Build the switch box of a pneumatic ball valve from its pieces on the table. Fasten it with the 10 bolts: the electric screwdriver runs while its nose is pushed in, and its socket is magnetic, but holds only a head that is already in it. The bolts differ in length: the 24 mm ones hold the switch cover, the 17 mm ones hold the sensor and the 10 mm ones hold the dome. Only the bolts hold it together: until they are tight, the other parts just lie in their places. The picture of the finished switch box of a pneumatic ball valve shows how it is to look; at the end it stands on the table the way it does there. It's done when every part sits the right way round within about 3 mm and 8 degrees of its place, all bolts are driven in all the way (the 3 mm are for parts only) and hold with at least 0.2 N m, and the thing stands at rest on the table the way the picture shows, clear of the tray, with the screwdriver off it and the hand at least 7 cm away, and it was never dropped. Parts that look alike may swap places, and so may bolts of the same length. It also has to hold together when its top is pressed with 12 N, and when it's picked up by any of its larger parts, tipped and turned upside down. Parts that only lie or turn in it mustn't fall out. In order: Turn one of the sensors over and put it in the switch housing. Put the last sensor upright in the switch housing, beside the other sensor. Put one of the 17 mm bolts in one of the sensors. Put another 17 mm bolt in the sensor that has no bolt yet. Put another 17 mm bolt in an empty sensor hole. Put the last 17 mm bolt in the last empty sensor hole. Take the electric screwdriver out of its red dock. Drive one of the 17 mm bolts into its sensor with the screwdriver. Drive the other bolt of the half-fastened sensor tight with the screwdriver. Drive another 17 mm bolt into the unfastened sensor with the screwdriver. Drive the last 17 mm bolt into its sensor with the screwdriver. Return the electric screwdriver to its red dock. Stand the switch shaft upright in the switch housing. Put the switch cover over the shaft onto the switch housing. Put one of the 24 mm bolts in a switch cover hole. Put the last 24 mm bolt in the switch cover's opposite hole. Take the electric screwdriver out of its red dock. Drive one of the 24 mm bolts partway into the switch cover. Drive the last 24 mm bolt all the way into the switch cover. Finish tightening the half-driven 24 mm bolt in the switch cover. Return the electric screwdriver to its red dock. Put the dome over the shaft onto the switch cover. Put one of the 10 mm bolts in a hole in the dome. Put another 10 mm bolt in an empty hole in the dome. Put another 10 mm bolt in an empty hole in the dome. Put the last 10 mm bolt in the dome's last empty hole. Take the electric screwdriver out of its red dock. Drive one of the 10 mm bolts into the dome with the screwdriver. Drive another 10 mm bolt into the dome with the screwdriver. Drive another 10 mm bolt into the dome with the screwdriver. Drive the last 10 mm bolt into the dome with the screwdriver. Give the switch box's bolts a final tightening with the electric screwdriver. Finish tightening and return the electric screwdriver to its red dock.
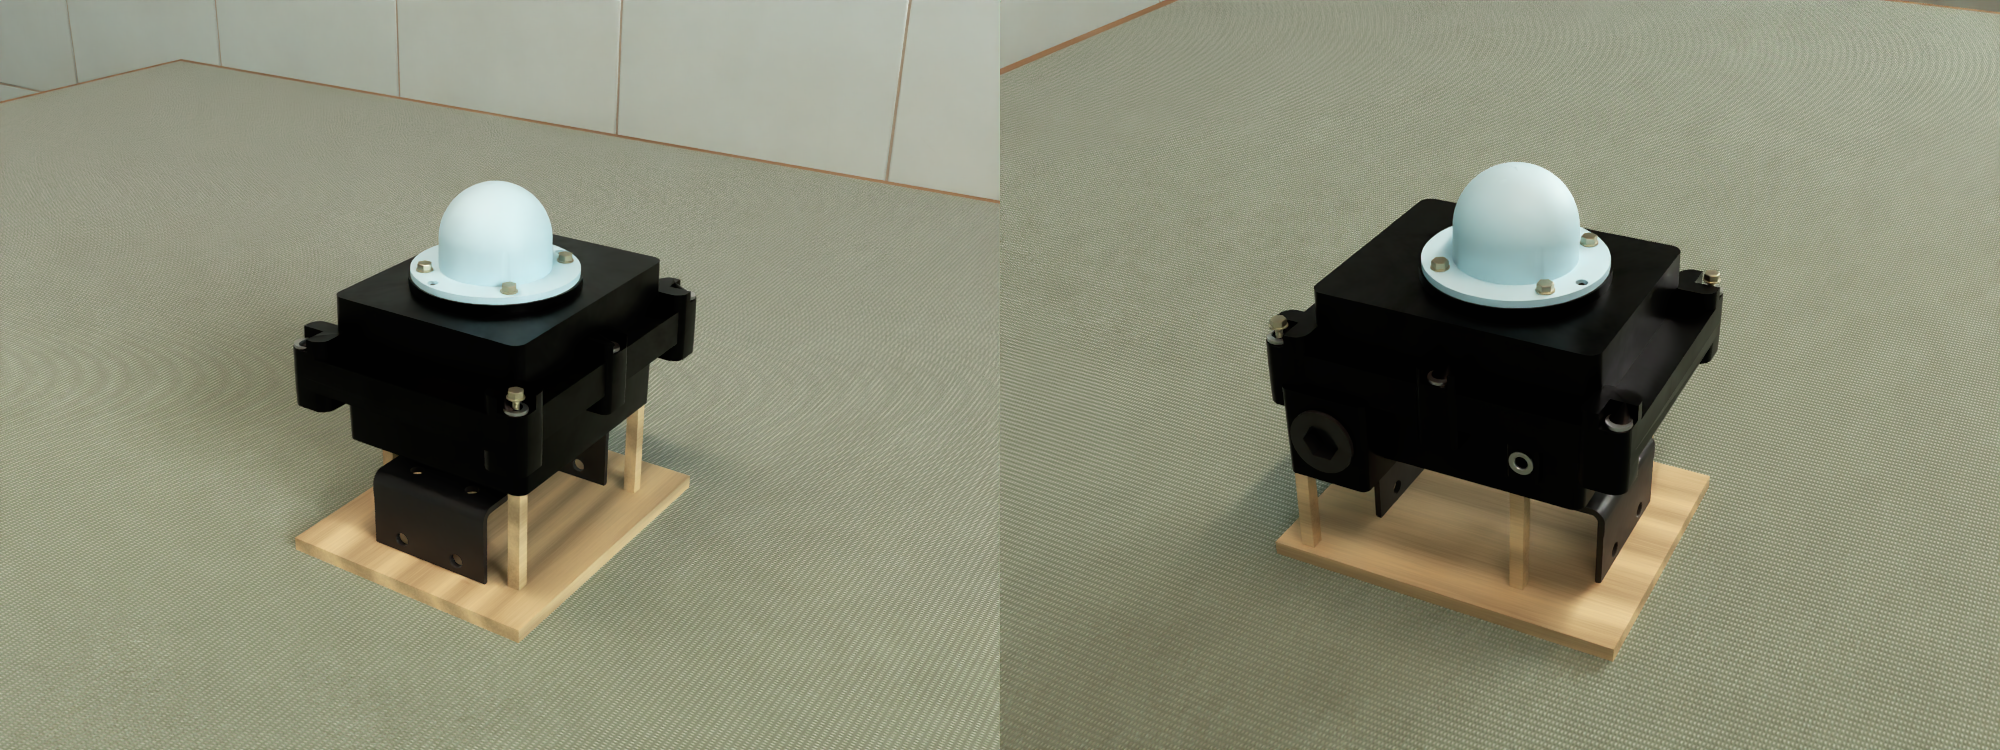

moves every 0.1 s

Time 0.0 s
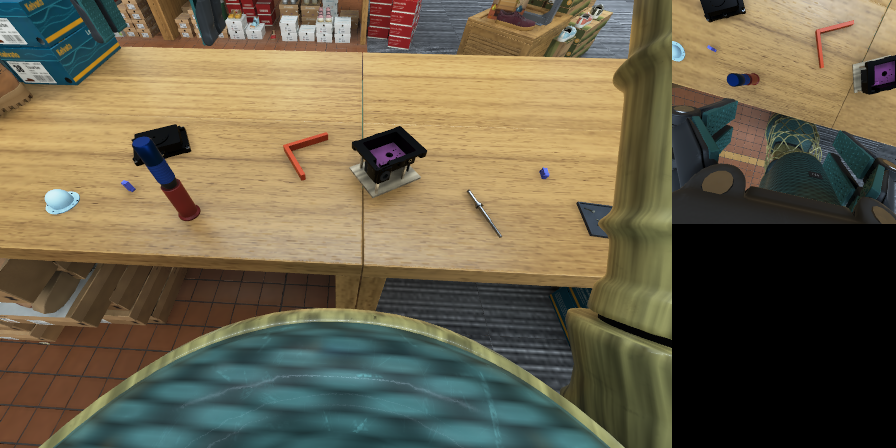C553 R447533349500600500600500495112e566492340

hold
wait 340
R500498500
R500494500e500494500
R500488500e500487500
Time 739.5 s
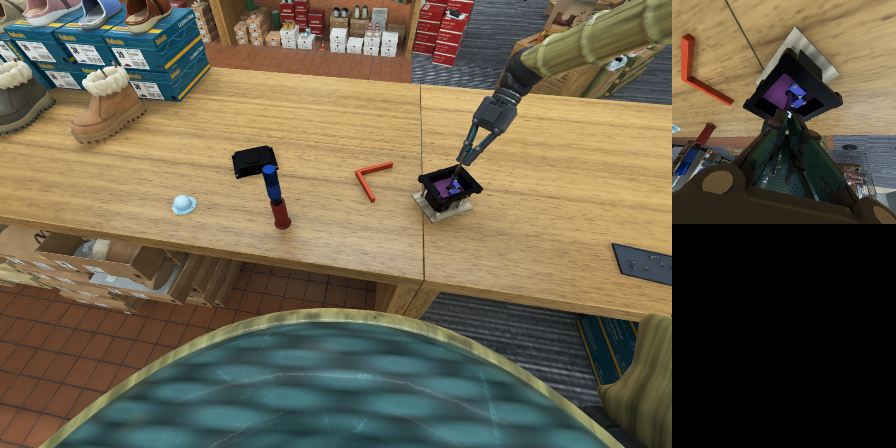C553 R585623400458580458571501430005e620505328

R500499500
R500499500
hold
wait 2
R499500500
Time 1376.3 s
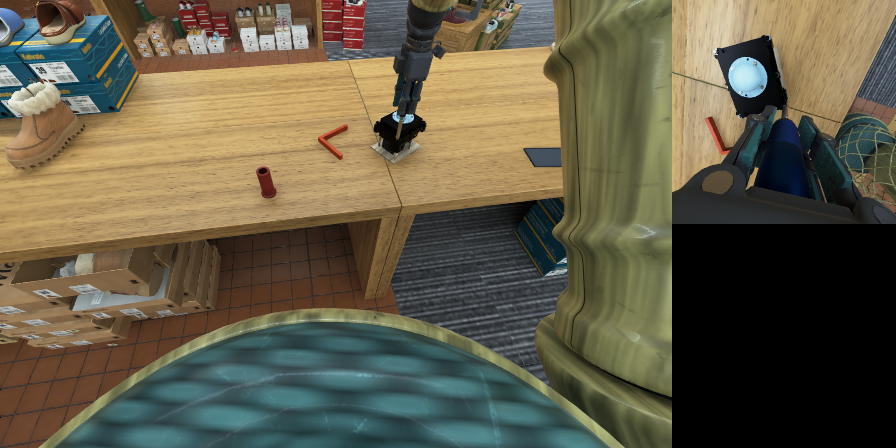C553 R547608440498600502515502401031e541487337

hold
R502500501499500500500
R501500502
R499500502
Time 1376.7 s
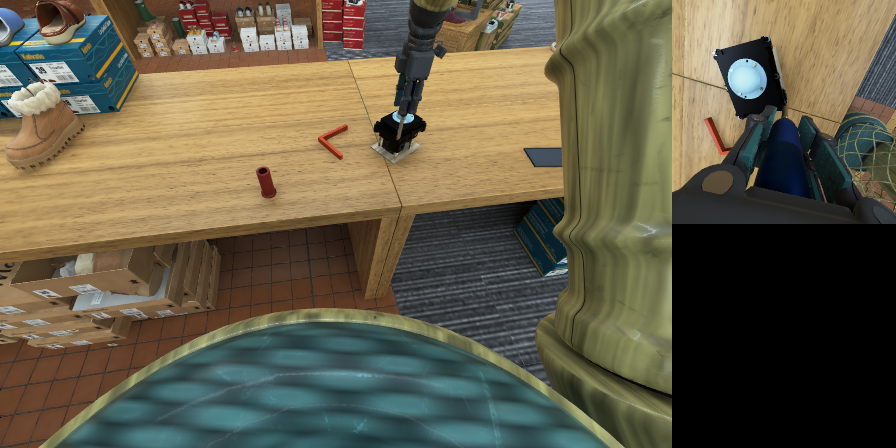C553 R548608440498600501515501401031e542487337

R498500502
R497500501
R497499499
hold
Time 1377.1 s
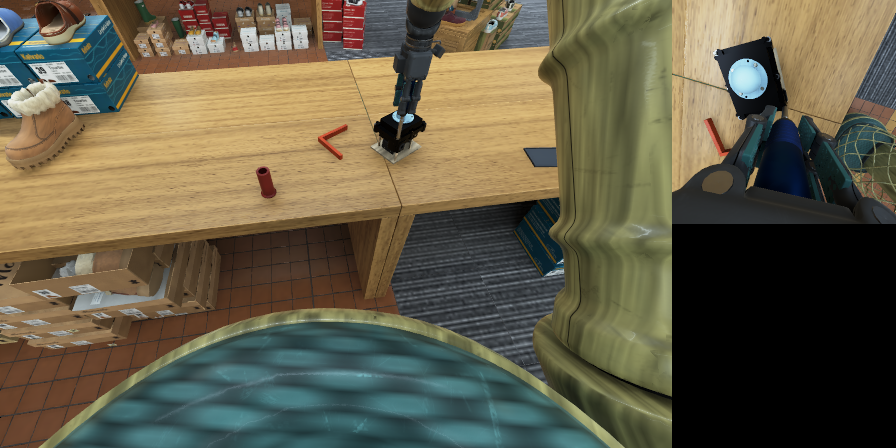C553 R547608440499600501515501401031e540488337

R499500499
R500500499
hold
hold
hold
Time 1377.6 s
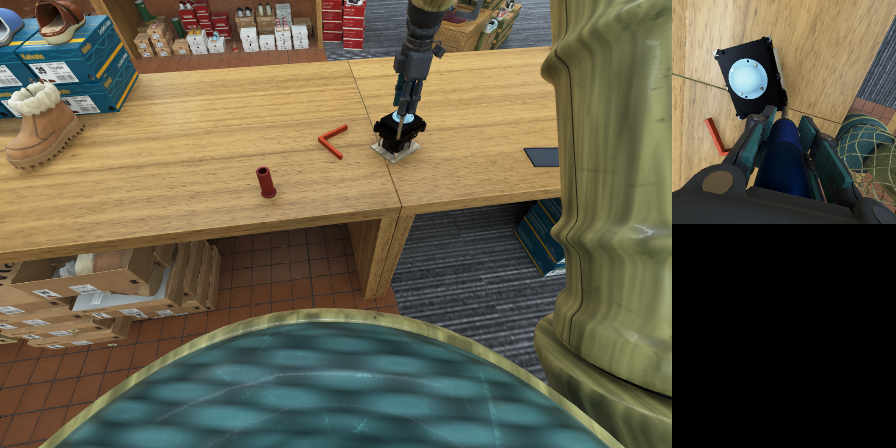C553 R547608440499600502515502401031e541487337

hold
hold
R499502499
R499504499
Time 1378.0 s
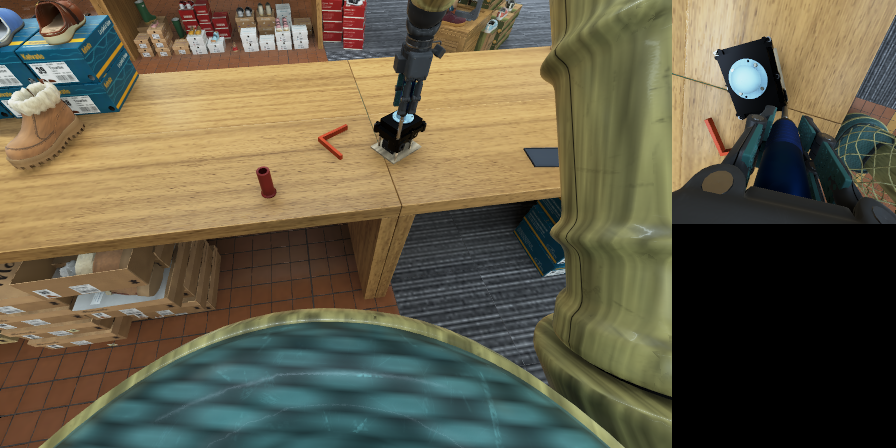C553 R547608440499600502515502401031e541487337

R499505499
hold
R499504500
R499505500
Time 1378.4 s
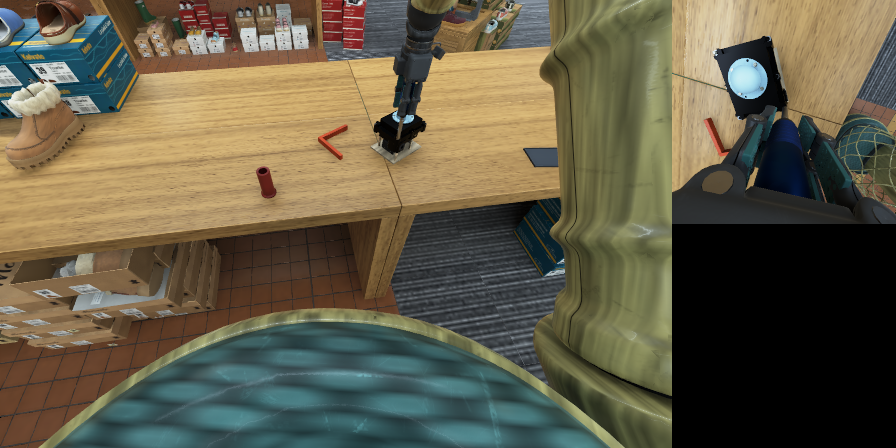C553 R547609440499600502516502401031e541488337

hold
R499505499
R499505499
hold
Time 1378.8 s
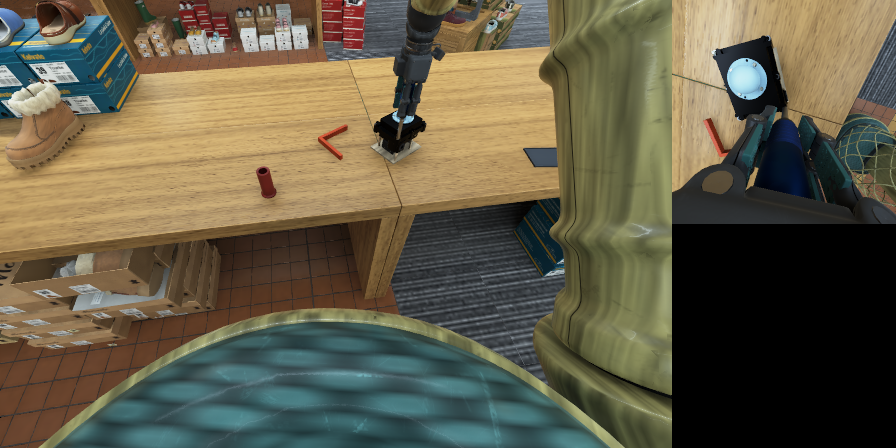C553 R547609440499600502515502401031e541488338

R499505500
R499506500
hold
hold
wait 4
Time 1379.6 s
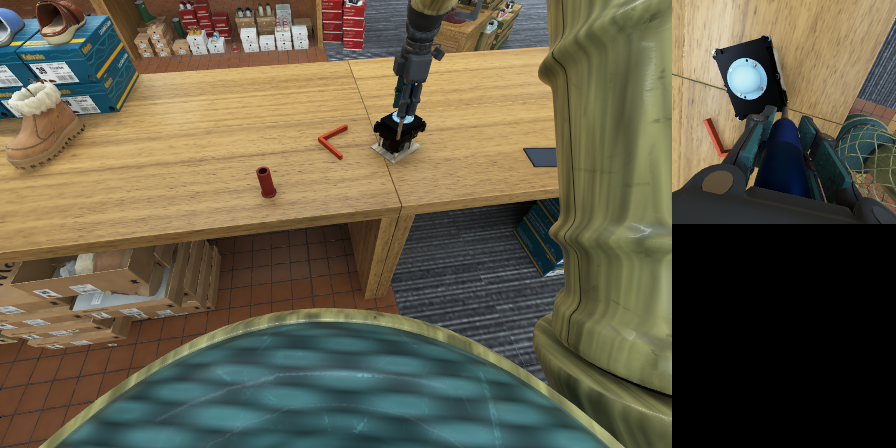C553 R547609441499600502515502401031e541488338

Re484505502
hold
hold
hold
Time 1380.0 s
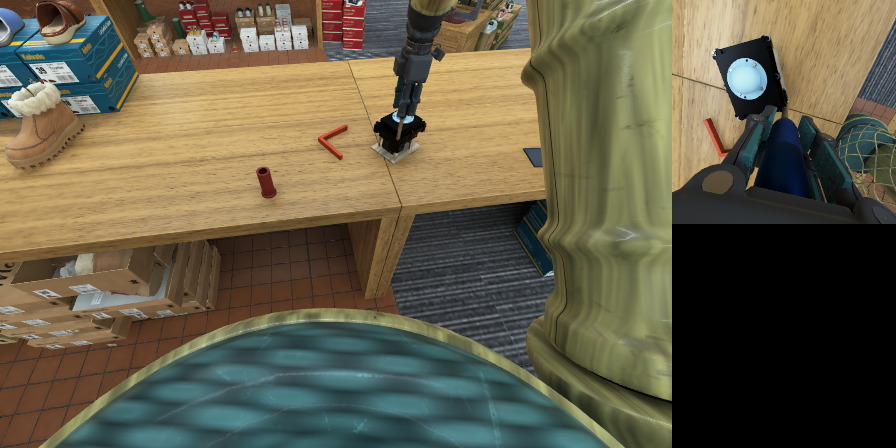C553 R547610441499600502515502401031e537489338

hold
hold
hold
hold
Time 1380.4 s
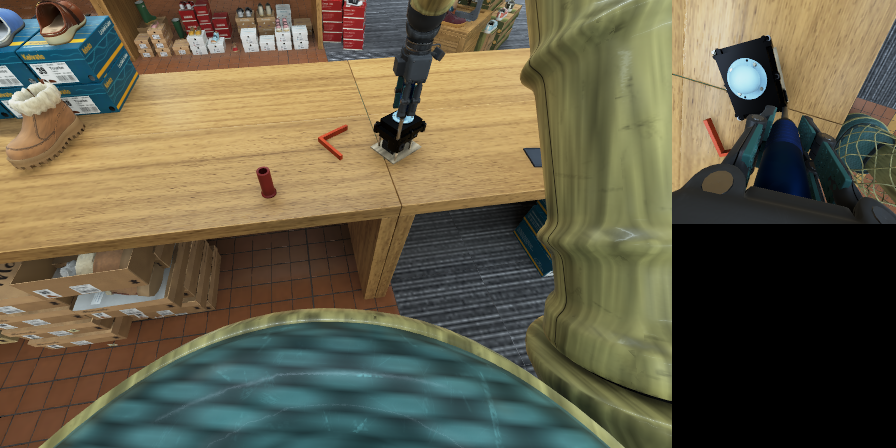C553 R547610441499600502515502401031e536489338

hold
hold
hold
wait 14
R499501499
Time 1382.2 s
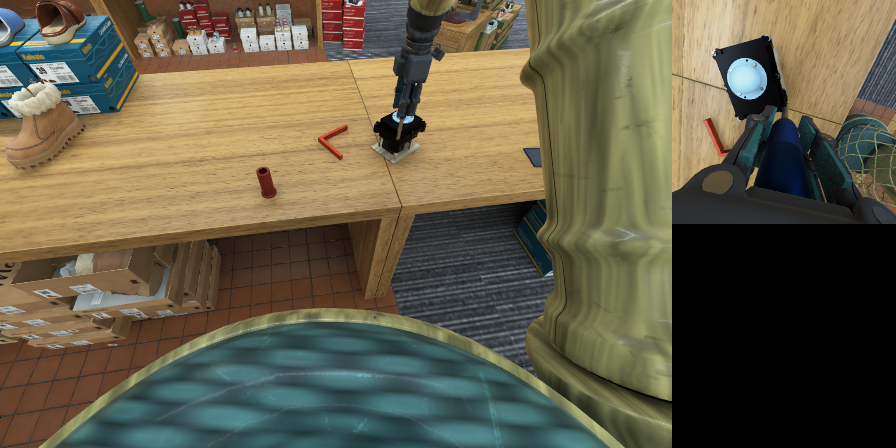C553 R547610441499600502515502401031e536489338

R499495499
R500490499
R500487500
R503482500
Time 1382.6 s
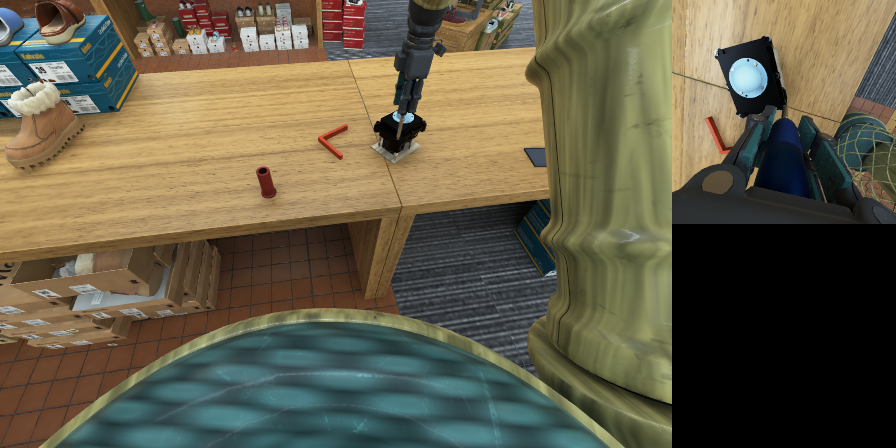C553 R547606440498600501515501401031e537487336

R505482500
R504487501
R501494501
hold
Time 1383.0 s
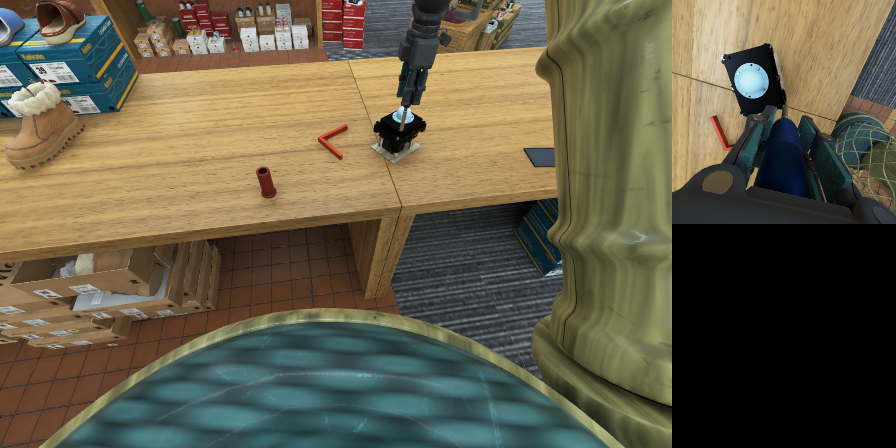C553 R549601440498600501515501401031e538486335

hold
hold
hold
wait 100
R500500500500503500500
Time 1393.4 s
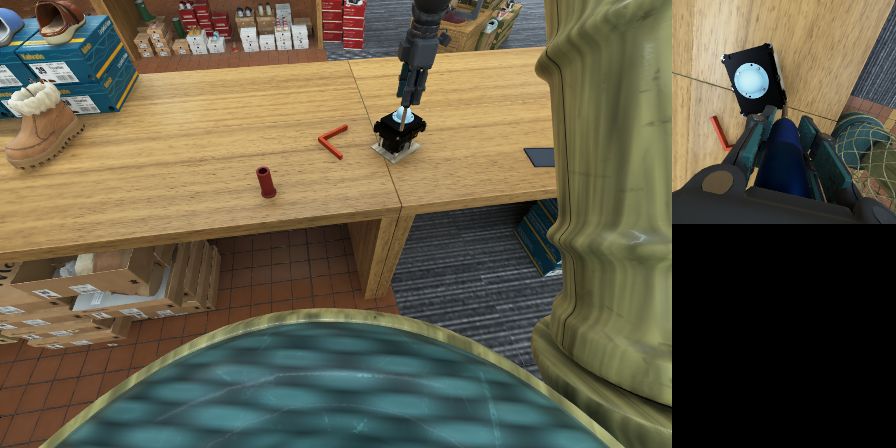C553 R549601440498600501514501401031e538486335

R499503500500509500500
R498506500500513500500
R497508499500516500500
R498507499500515500500
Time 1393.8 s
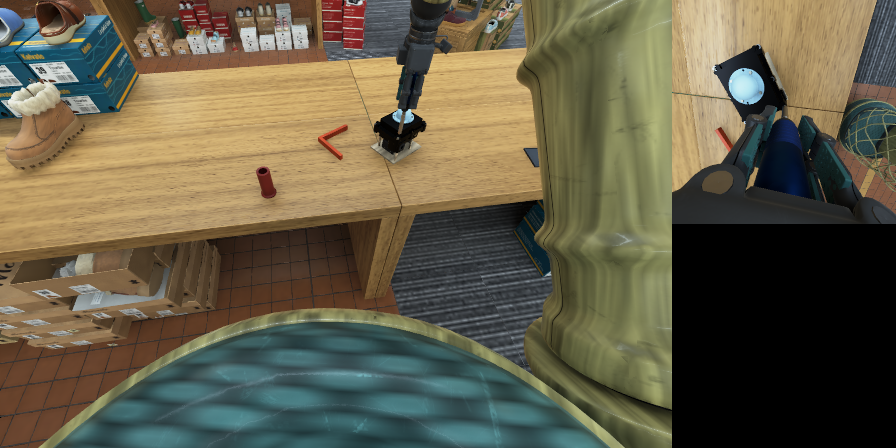C553 R548604440498600501497501400031e534487336

R499505498501513500500
R499503499500508500500
R499501499500504500500
hold
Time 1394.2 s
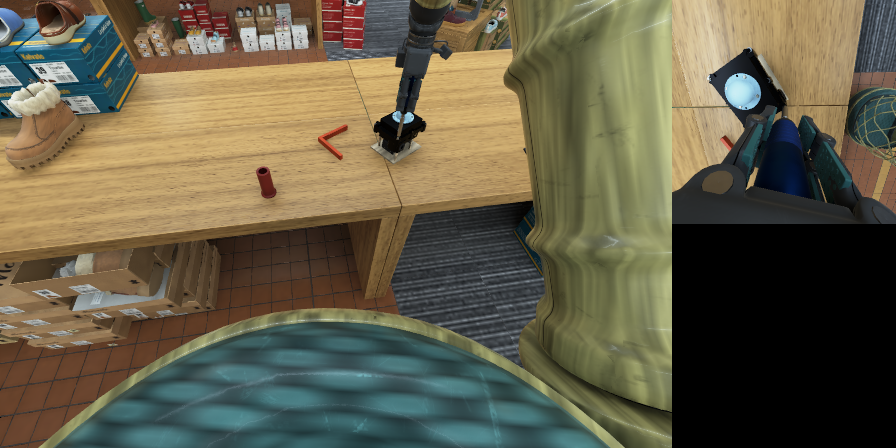C553 R548606440498600502483502401031e531488336

hold
R500498499
hold
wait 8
R500500500
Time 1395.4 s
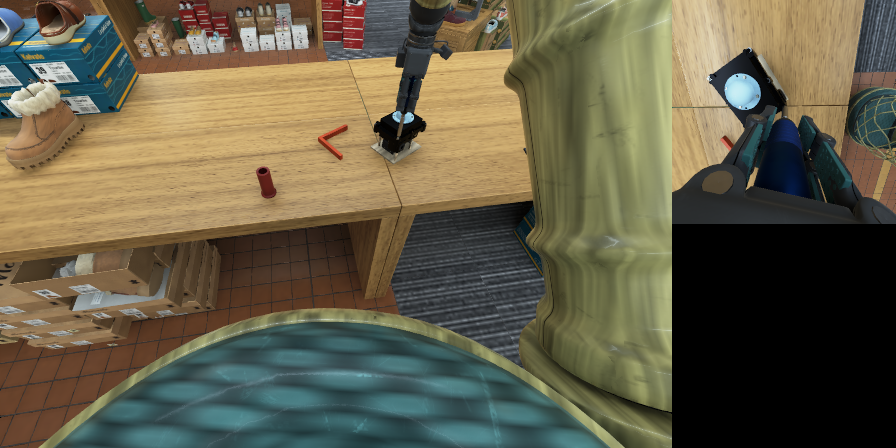C553 R548606440498600502484502401031e531488336

R500502500
R500502500
R499501500
R499500500
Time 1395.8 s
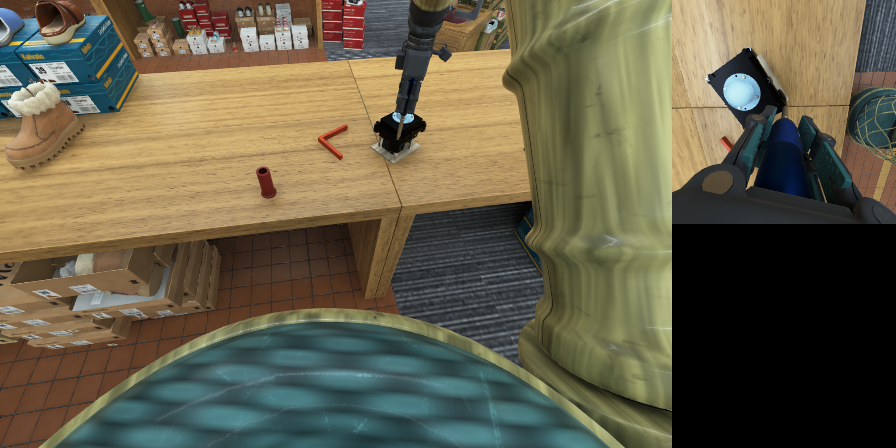C553 R548607440498600502484501401031e531489336

hold
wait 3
R500499499
R500500499
R500500499
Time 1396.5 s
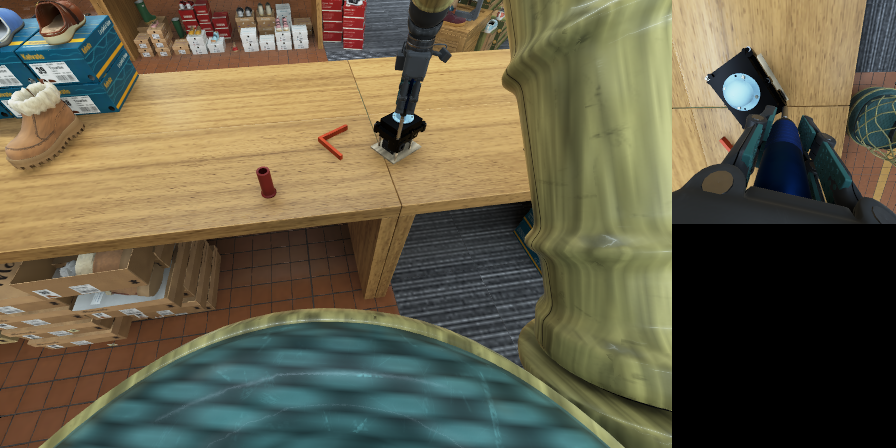C553 R548608440498600502484502401031e531489337

R499501499
hold
R499501500
R499501500
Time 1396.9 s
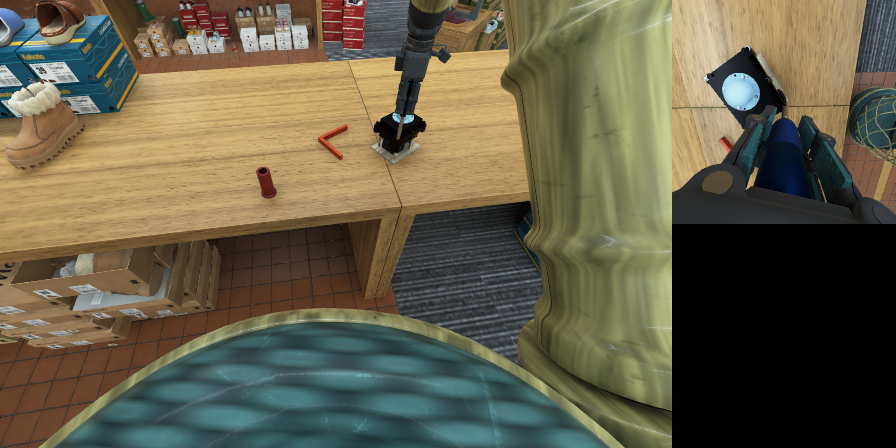C553 R547608440499600502484502401031e531489337

R499501499
R500501498
R501500499
R502500500
